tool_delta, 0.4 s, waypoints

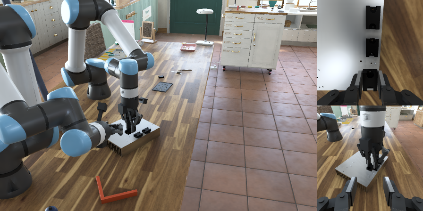R -173 551 910, 20 35 91, 98 0 -21, 44. L -123 665 1096, -1 100 -5, 73 -3 -68, 24. Camera 781, 0 46 89, 100 0 0

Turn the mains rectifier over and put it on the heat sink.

R500500500499499500500 L496503517502504503490
